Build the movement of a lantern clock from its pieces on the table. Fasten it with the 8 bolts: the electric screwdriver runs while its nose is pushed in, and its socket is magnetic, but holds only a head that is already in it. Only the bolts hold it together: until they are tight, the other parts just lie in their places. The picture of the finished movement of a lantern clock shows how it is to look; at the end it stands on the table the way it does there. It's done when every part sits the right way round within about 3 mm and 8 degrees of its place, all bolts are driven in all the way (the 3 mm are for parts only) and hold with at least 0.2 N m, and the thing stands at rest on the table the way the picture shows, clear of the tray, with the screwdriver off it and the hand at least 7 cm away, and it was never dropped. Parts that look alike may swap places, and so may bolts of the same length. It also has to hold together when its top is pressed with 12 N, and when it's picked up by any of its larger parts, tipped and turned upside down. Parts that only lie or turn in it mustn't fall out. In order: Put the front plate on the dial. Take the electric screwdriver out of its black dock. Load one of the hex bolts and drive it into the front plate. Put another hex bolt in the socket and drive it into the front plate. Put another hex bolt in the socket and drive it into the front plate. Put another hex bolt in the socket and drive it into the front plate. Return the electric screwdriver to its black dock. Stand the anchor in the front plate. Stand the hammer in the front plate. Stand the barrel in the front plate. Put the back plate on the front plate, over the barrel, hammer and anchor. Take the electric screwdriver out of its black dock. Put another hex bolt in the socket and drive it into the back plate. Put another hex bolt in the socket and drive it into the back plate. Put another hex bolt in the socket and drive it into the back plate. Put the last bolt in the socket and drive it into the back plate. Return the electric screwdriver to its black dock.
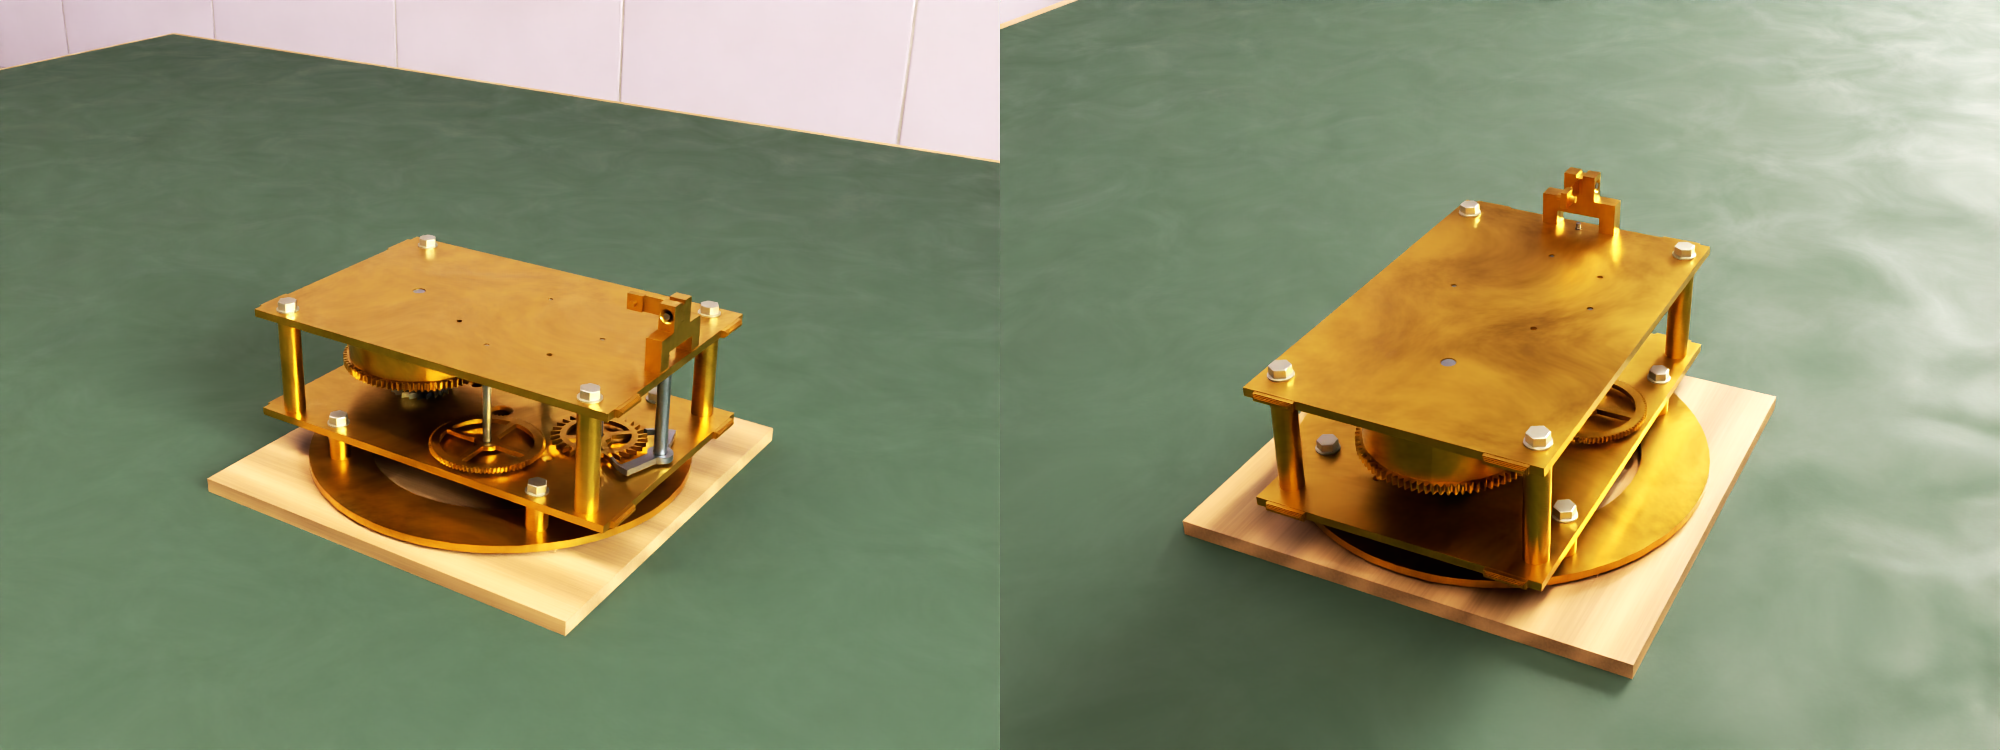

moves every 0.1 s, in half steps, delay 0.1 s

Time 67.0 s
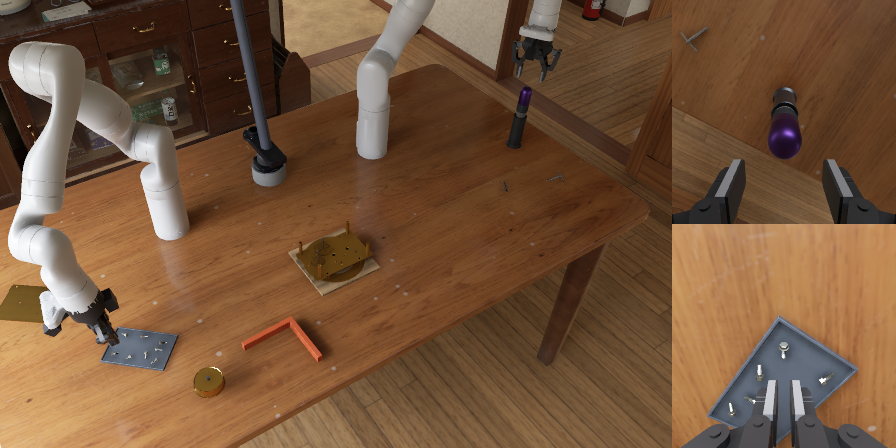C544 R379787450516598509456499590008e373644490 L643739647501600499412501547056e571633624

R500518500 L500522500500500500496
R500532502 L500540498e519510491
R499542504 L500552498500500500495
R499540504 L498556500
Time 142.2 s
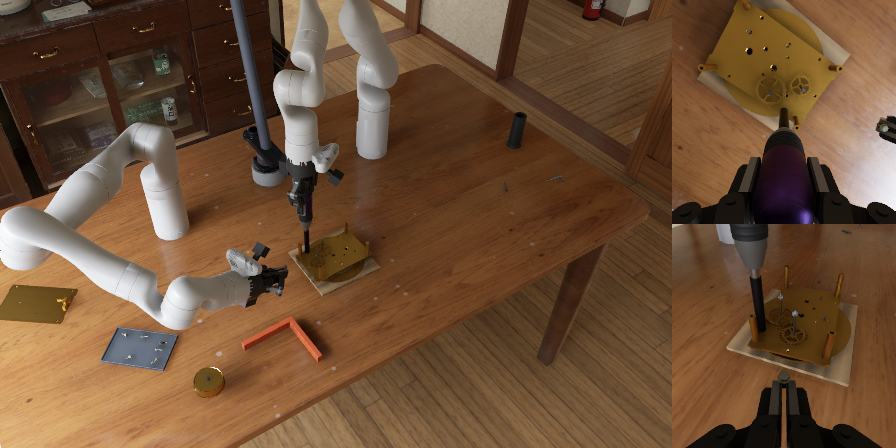C544 R470782492554550567578498438002e354712453 L481753523502600500463501407033e498639591

L500498500
L500498500
L500498500
L500496500
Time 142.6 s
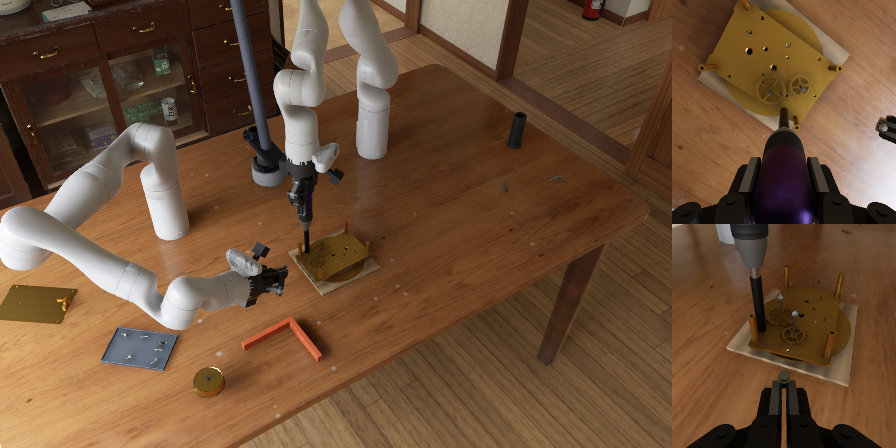C544 R470782492554550567578498438002e354712453 L481753523502600500463501407033e498639591

hold
hold
hold
hold
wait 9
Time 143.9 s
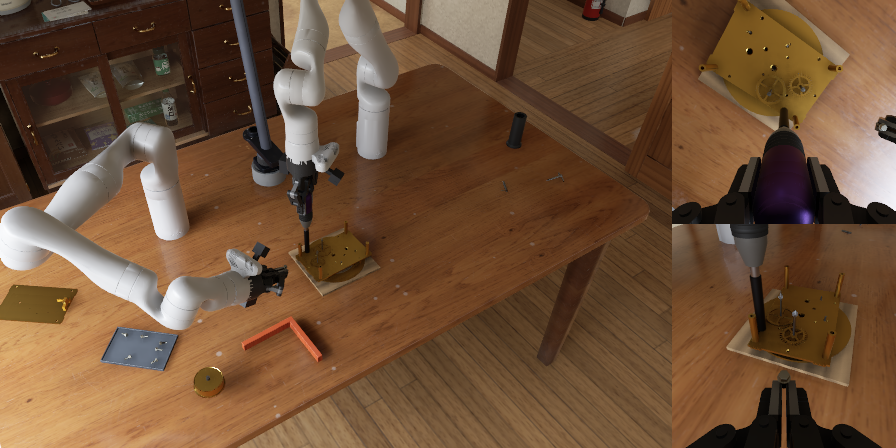C544 R470782492554550567578498438002e354712453 L481752523502600500463501407033e498639591

hold
hold
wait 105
L500496500
L500494502
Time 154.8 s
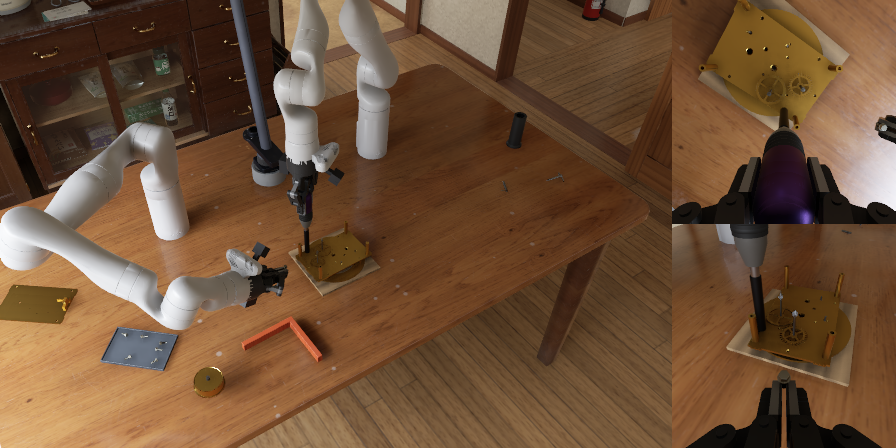C544 R470782492554550567578498438002e354712453 L481752523502600500463500407033e498639591

L500492502
L500492500
L500492500
L500490500
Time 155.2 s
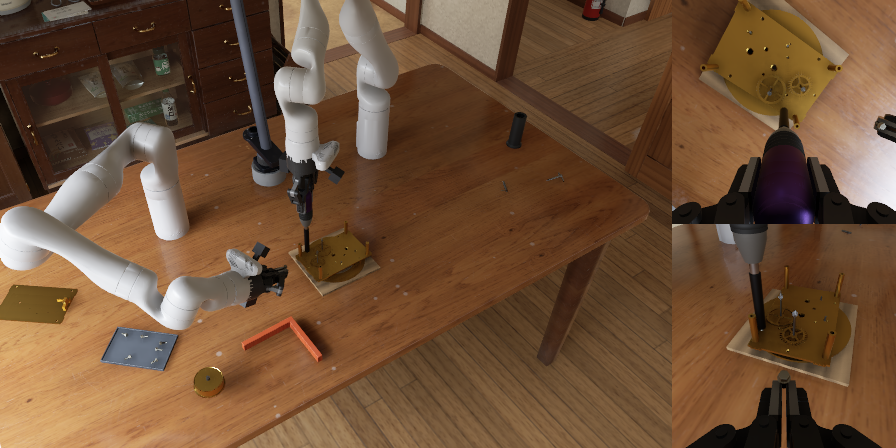C544 R470782492554550567578498438002e354712453 L481751523501600500463500407033e499639592

hold
L500494500
hold
L500498500
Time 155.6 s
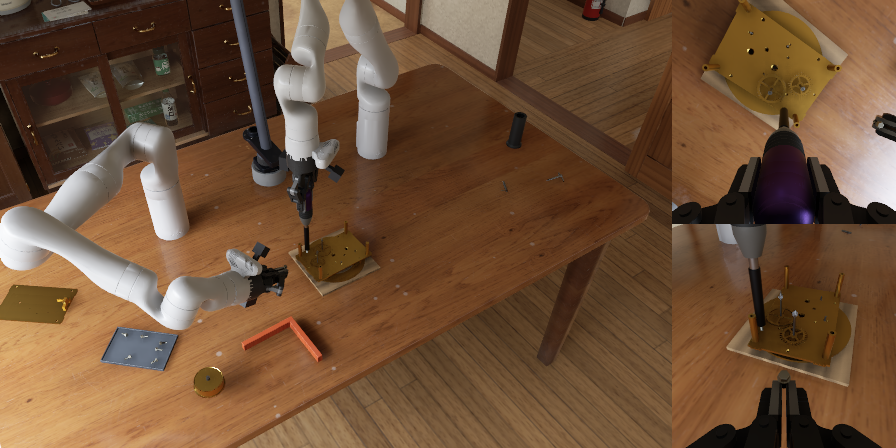C544 R470782492554550567578498438002e354712453 L481750523501600500463500407033e499639592

hold
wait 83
L500498502
L503498504
hold
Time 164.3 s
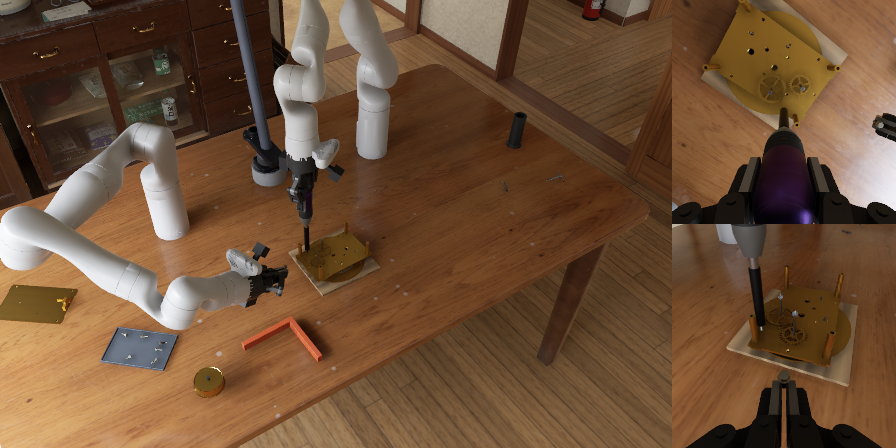C544 R470782492554550567578498438002e354712453 L481750523501600500463500407033e499638593

hold
L500498502
L501498504
hold
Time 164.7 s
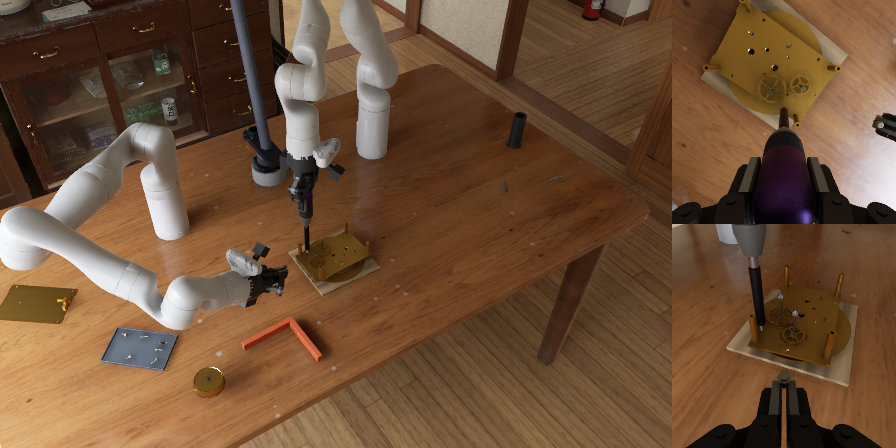C544 R470782492554550567578498438002e354712453 L482750523501600499463500407033e499638593

L503500504
L503500504
hold
hold
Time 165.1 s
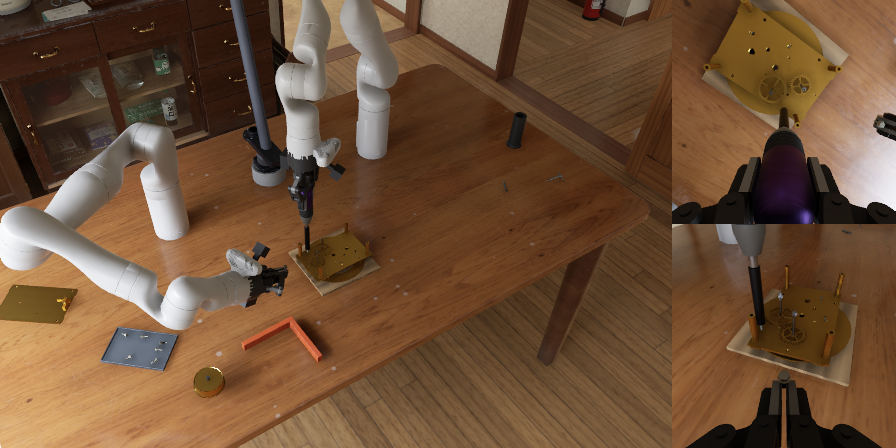C544 R470782492554550567578498438002e354712453 L482750524501600499463499407033e500638594

hold
hold
hold
hold
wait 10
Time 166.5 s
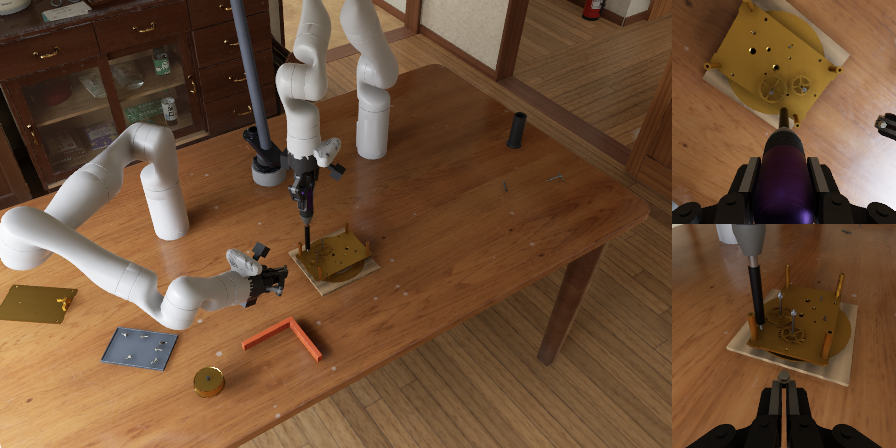C544 R470782492554550567578498438002e354712453 L482750524501600499463500407033e500638594

hold
hold
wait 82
L500498502
hold
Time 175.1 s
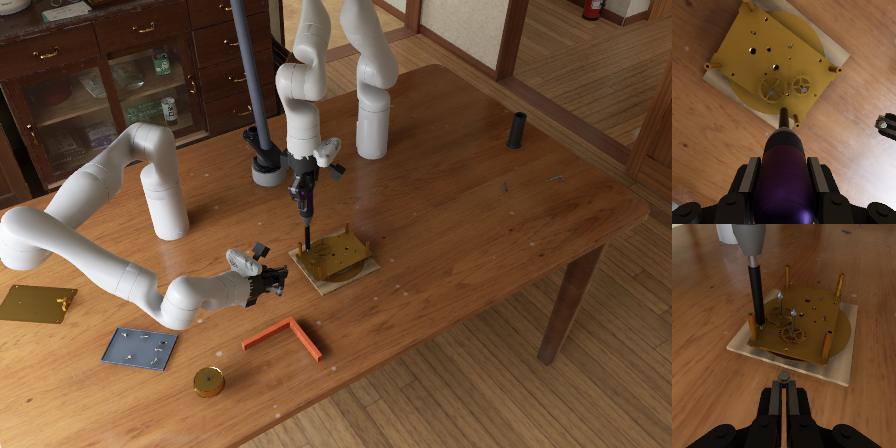C544 R470782492554550567578498438002e354712453 L482750524501600499463500407033e500638594

hold
L502498502
hold
L503498504
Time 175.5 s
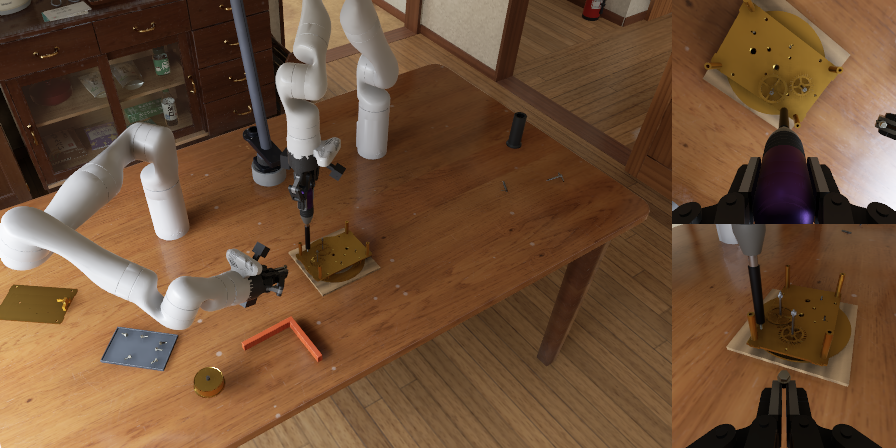C544 R470782492554550567578498438002e354712453 L482750524501600499463500407033e500638594

hold
L501500504
hold
hold
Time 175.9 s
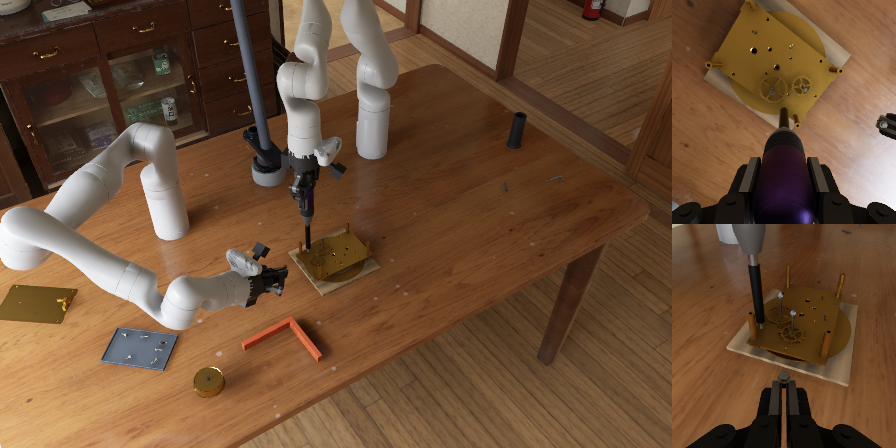C544 R470782492554550567578498438002e354712453 L482750525501600499463499407033e500637594

hold
hold
hold
hold
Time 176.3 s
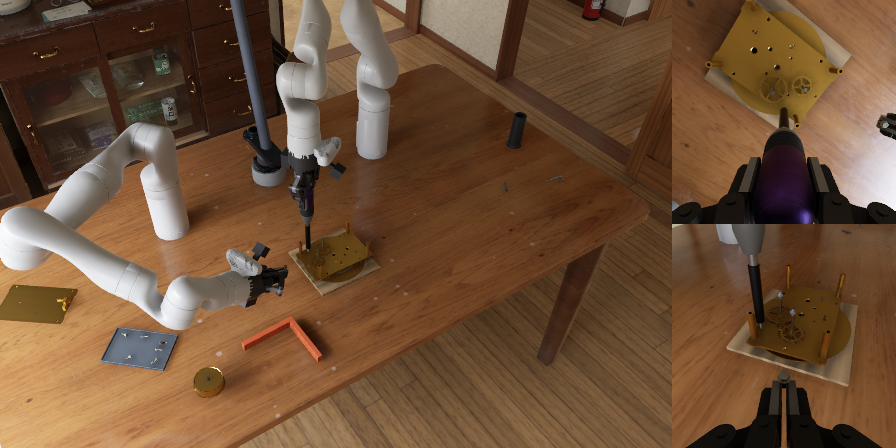C544 R470782492554550567578498438002e354712453 L482750525501600499463500407033e500637594

hold
hold
hold
hold
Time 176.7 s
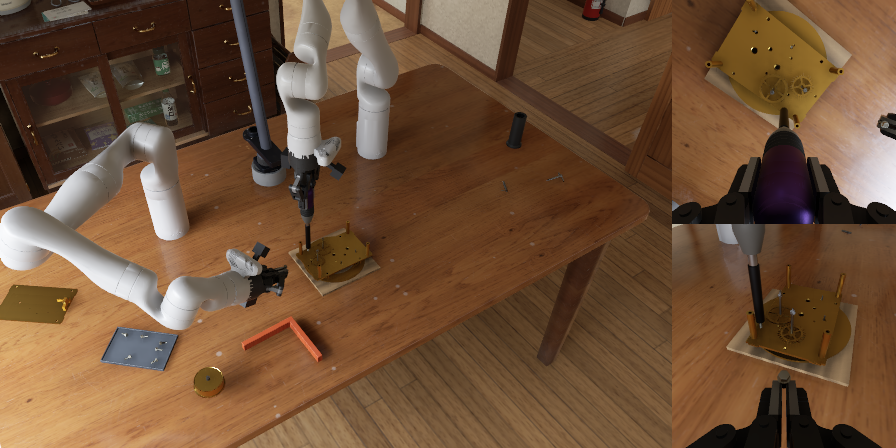C544 R470782492554550567578498438002e354712453 L482750525501600499463500407033e500637594

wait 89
L502498502
hold
hold
hold
hold
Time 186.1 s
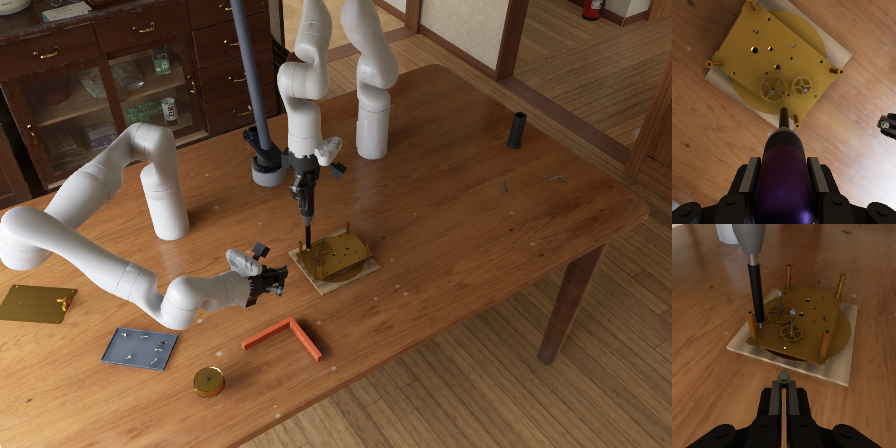C544 R470782492554550567578498438002e354712453 L482750525501600499463500407033e500637594

hold
hold
hold
hold
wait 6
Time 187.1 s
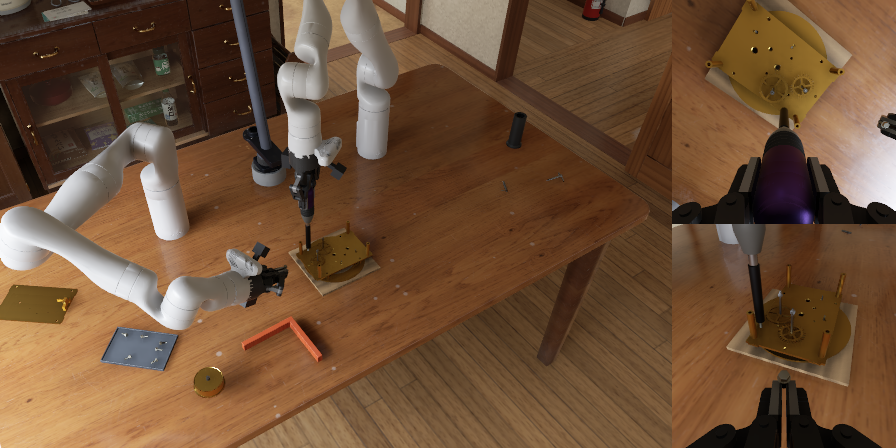C544 R470782492554550567578498438002e354712453 L482750525501600499463500407033e500637594

hold
hold
hold
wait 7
L498498500
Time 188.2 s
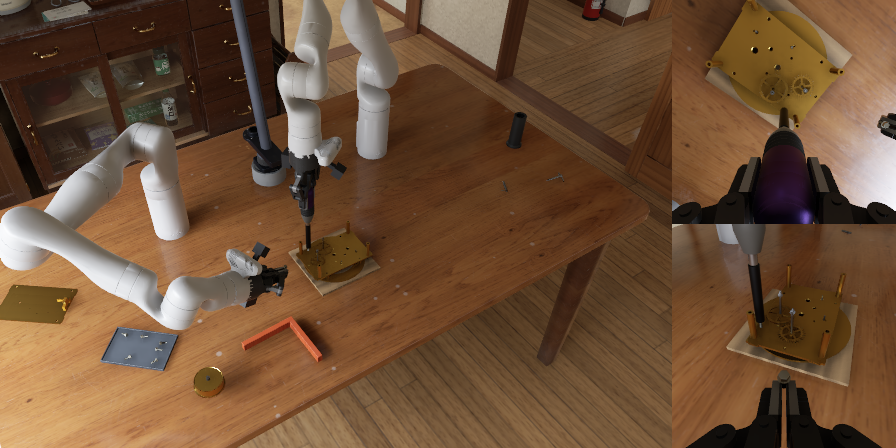C544 R470782492554550567578498438002e354712453 L482750525501600499463500407033e500637594

L498498498
hold
L498498498
L496498499
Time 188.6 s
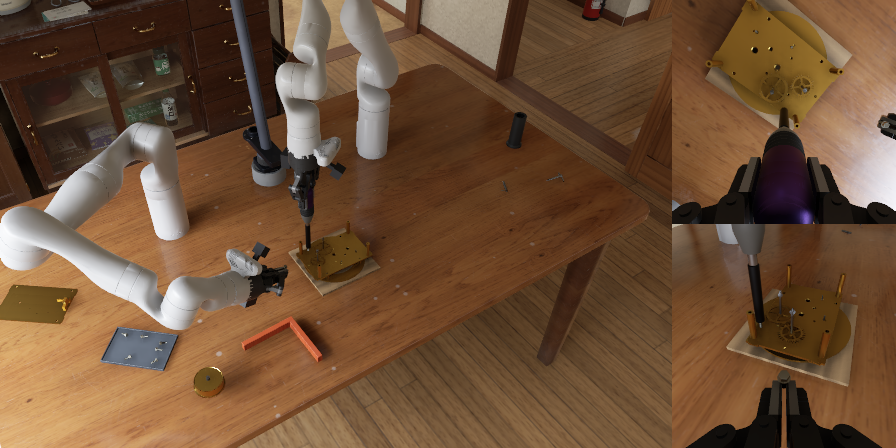C544 R470782492554550567578498438002e354712453 L482750525501600500463500407033e500638594

hold
hold
hold
hold
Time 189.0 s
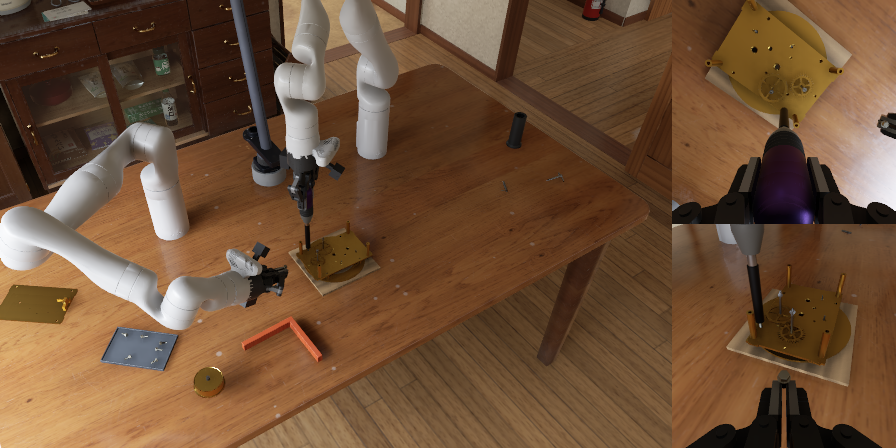C544 R470782492554550567578498438002e354712453 L482750525502600500463500407033e499638594

hold
hold
hold
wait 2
L500498500500500502500
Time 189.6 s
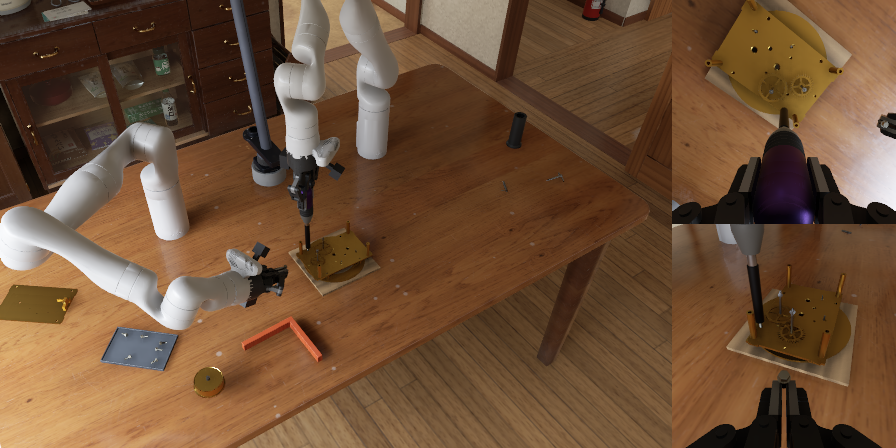C544 R470782492554550567578498438002e354712453 L482750524502600500463500407033e499638594

hold
hold
hold
hold
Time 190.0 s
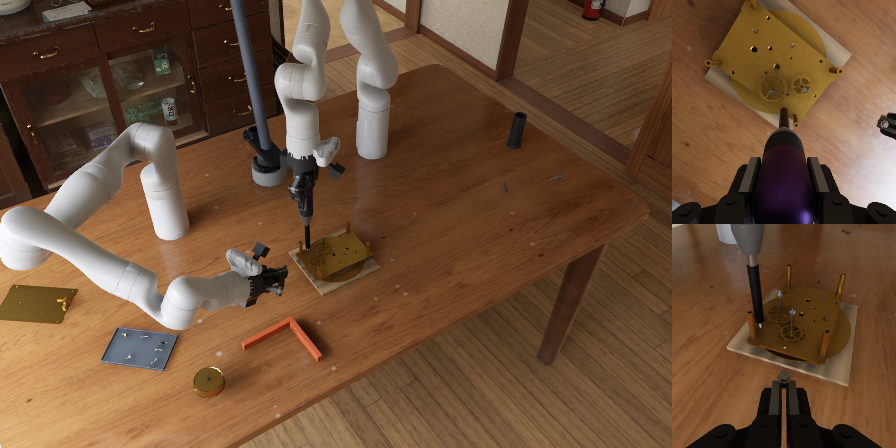C544 R470782492554550567578498438002e354712453 L482750524502600500463500407033e499638594

hold
hold
hold
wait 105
L500504500
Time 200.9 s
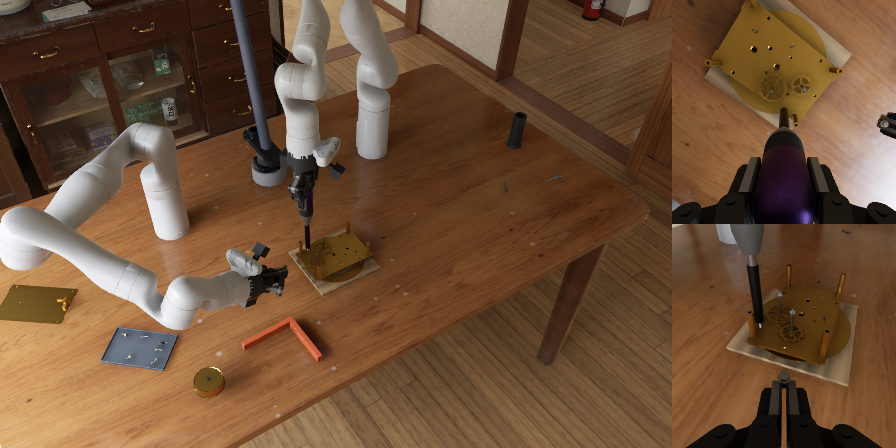C544 R470782492554550567578498438002e354712453 L482750524501600500463500407033e499638594

L500510500
L498514500
L498512500
L498512500
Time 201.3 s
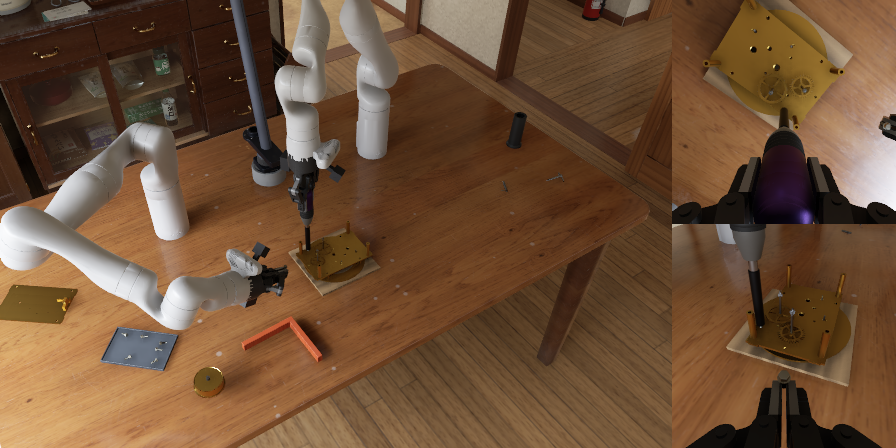C544 R470782492554550567578498438002e354712453 L482752524502600500463501407033e499638593

hold
hold
hold
hold
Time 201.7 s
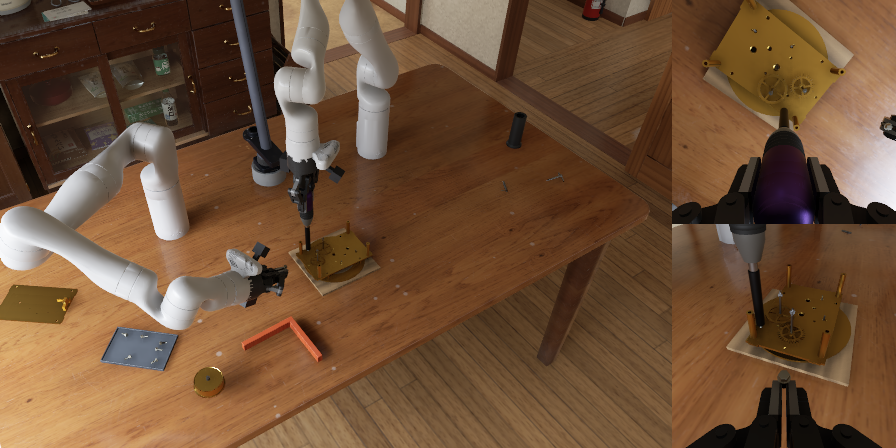C544 R470782492554550567578498438002e354712453 L482752524502600500463501407033e499639593

L498510502
L498514502
L498514500
L500514500
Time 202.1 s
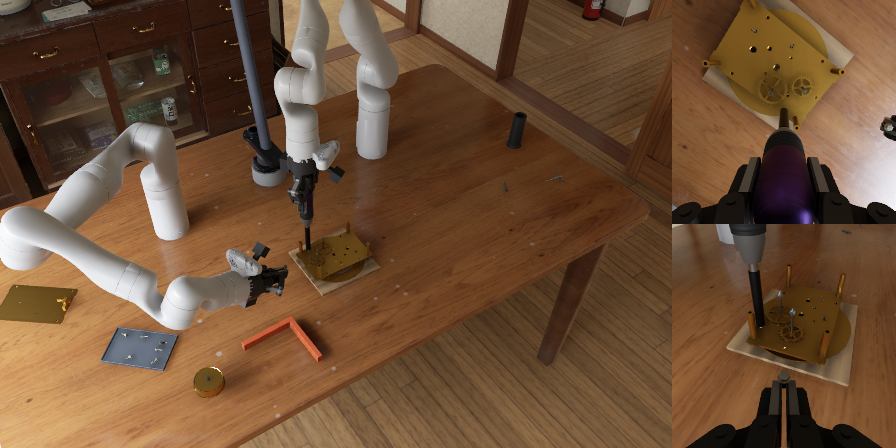C544 R470782492554550567578498438002e354712453 L482753524502600500463501407033e499639592

L500514502
L500516502
hold
L498516502
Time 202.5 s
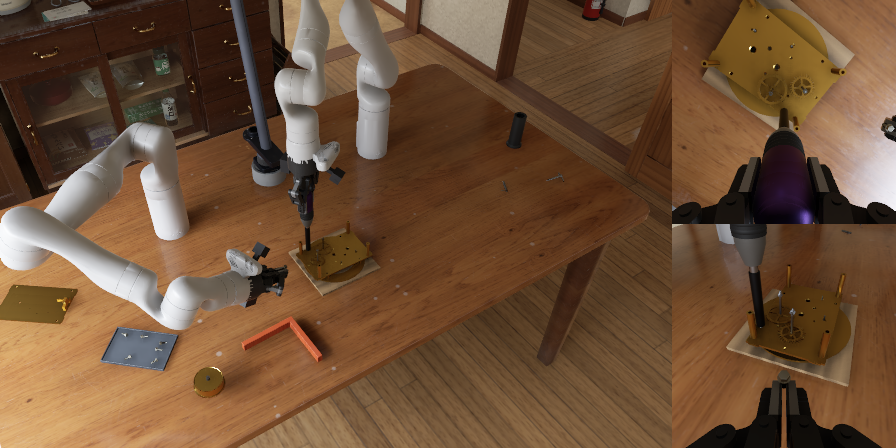C544 R470782492554550567578498438002e354712453 L482753524502600500463501407033e499639592

L498518502
hold
hold
L500518502
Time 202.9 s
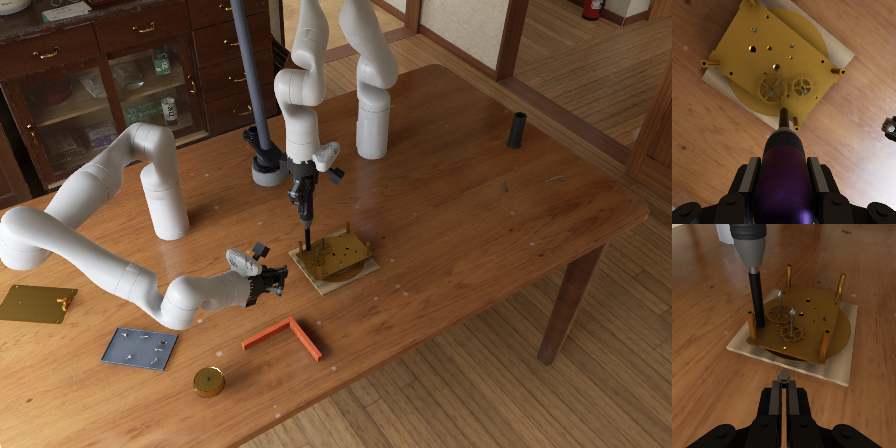C544 R470782492554550567578498438002e354712453 L482753524502600500463501407033e499639592

hold
hold
hold
hold
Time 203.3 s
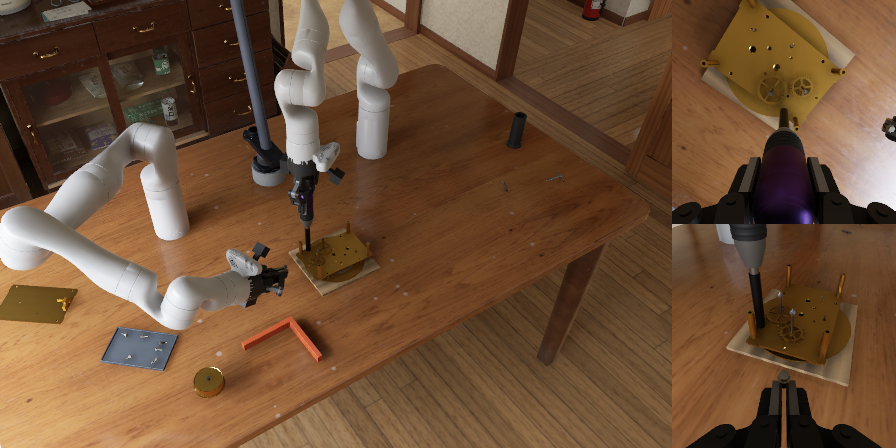C544 R470782492554550567578498438002e354712453 L482753524502600500463501407033e499639592

hold
Le513500492
L498516502
L500518500
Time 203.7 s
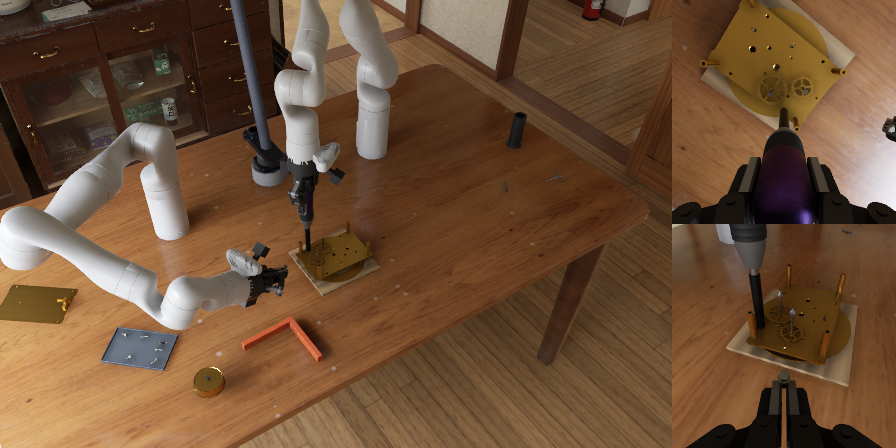C544 R470782492554550567578498438002e354712453 L482754524502600500463501407033e500639591

hold
hold
hold
hold
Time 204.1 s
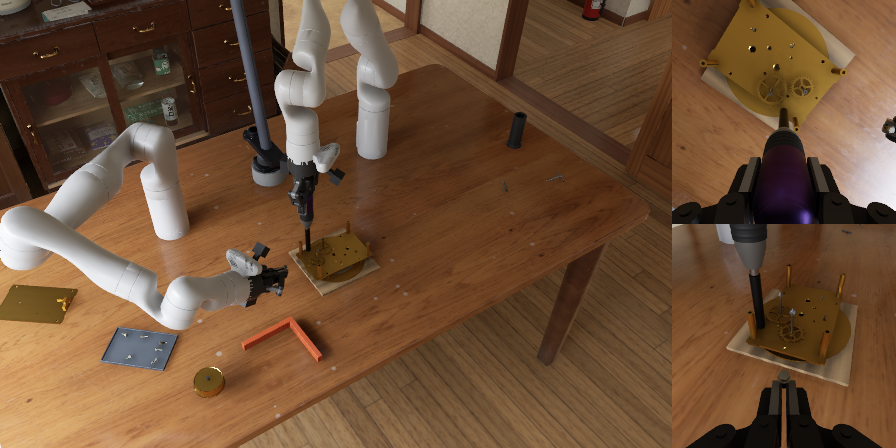C544 R470782492554550567578498438002e354712453 L482754524502600500463501407033e500639591

hold
hold
hold
L498518502
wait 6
Le509502493
hold
L500518502
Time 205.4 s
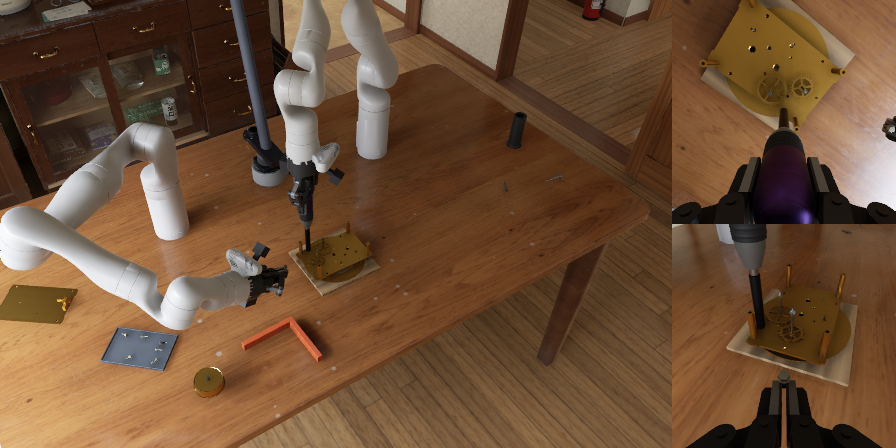C544 R470782492554550567578498438002e354712453 L482754524502600500463501407033e501639591

hold
hold
hold
hold
L498520502
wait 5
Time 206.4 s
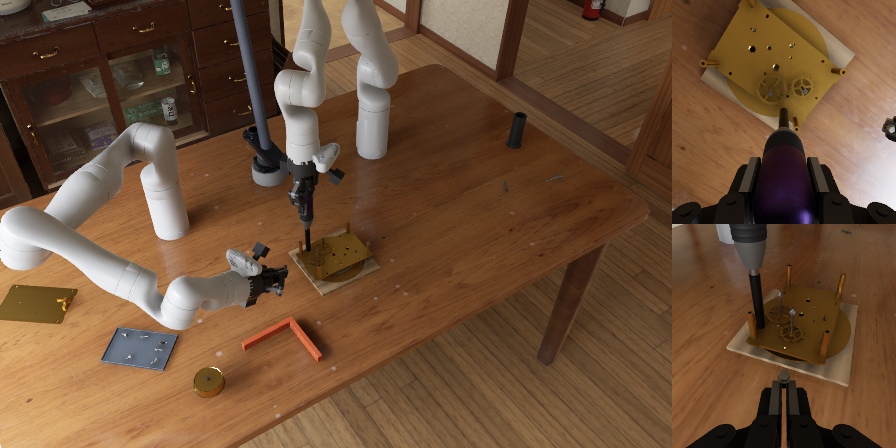C544 R470782492554550567578498438002e354712453 L482754524502600500463501407033e501639591

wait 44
L498512502
L499492504
L499464504
L501428504
L501402492
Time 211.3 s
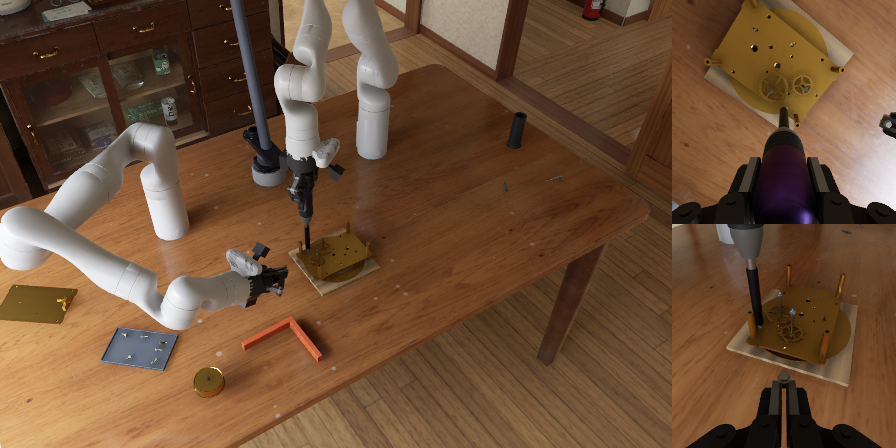C544 R470782492554550567578498438002e354712453 L481747525501600500463500407033e503637594

L494400475
L482428452
L470460424
L465488408
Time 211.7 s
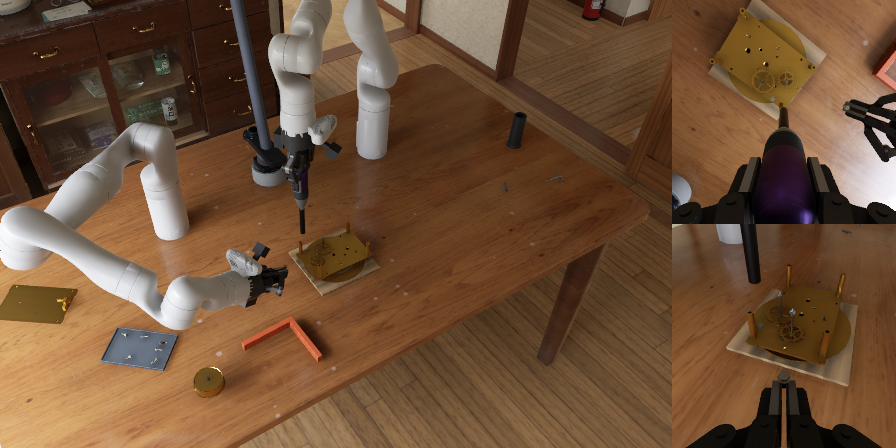C544 R470782492554550567578498438002e354712453 L478731515501600500463500407033e502639589

L465500408
L466500416
L471500434
L478500449
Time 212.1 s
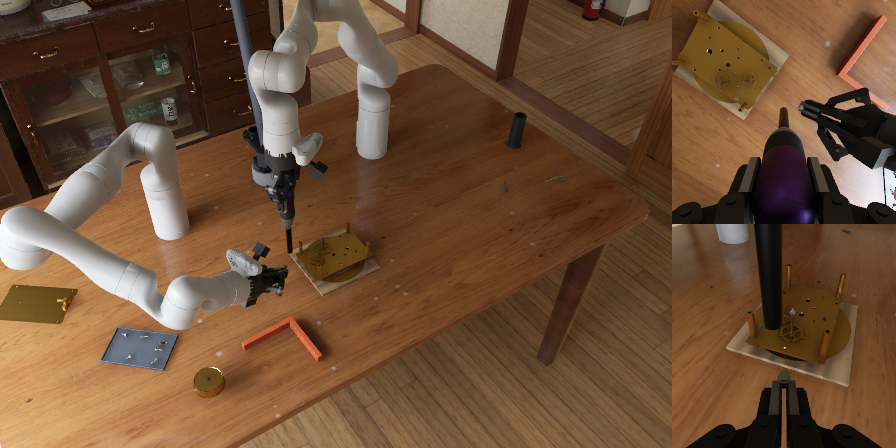C544 R470782492554550567578498438002e354712453 L471731498501600501463501407033e496654572

L487498472
hold
L500498498
hold
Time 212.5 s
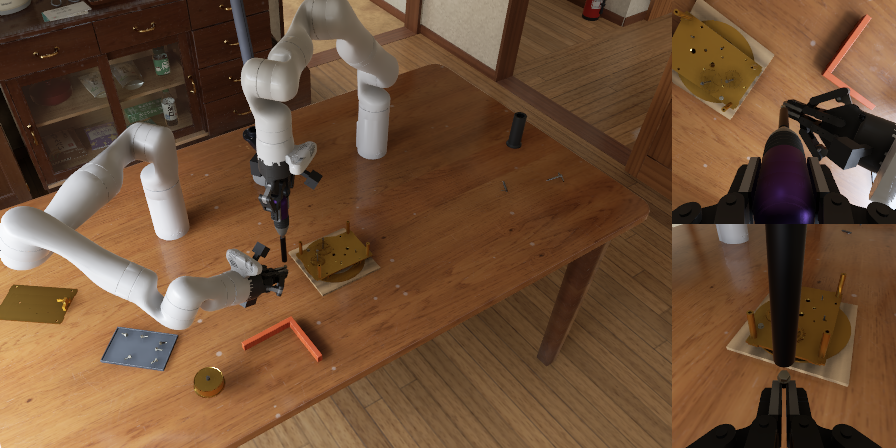C544 R470782492554550567578498438002e354712453 L469731495501600500463500407033e495657568

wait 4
L500496500
L500486502
L502480502
L502484502
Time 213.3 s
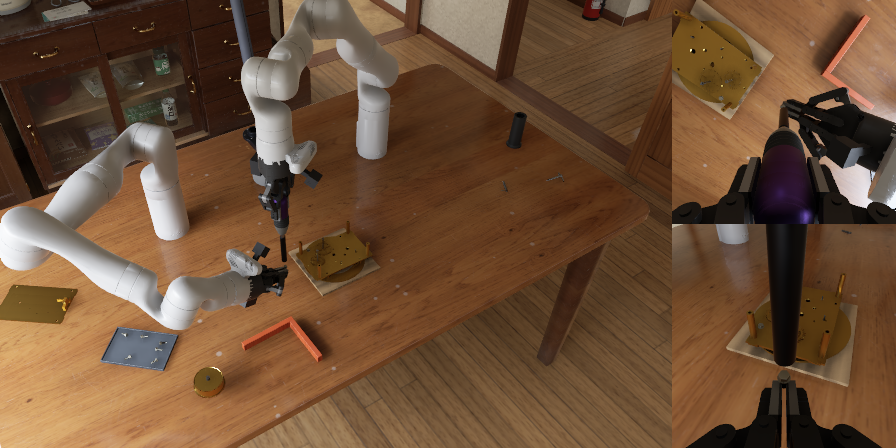C544 R470782492554550567578498438002e354712453 L469729495501600500463500407033e496657569

hold
hold
hold
hold
hold
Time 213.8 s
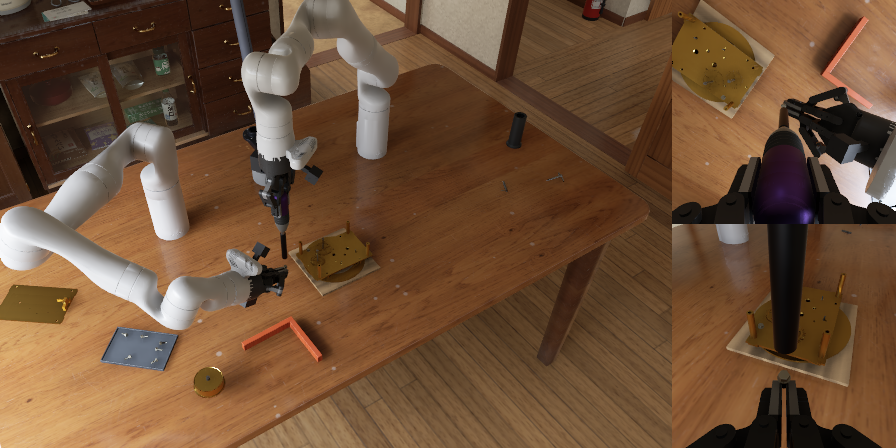C544 R470782492554550567578498438002e354712453 L470728495501600500463500407033e496657569

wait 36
L500510500
L500524500
L498532502
L498530502
